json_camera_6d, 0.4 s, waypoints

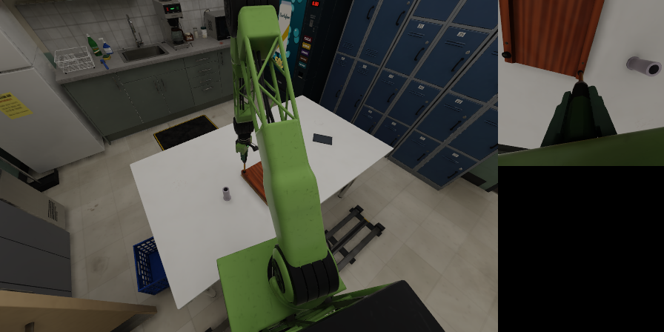R -27 -46 1055, 0 65 76, -42 69 -59, 27. Base. Head -19 50. Camera 964, 0 -64 -77
{"arm": {"position": [-0.027, -0.046, 1.055], "rotation": [0.910, 0.317, -0.268, -0.415, 0.693, -0.589], "gripper": 0.027}, "base": [0.000, 0.000, 0.000], "head": [-0.335, 0.872]}

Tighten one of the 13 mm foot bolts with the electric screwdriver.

{"arm": {"position": [-0.030, -0.043, 1.065], "rotation": [0.910, 0.317, -0.268, -0.415, 0.693, -0.589], "gripper": 0.000}, "base": [0.000, 0.000, 0.000], "head": [-0.333, 0.872]}
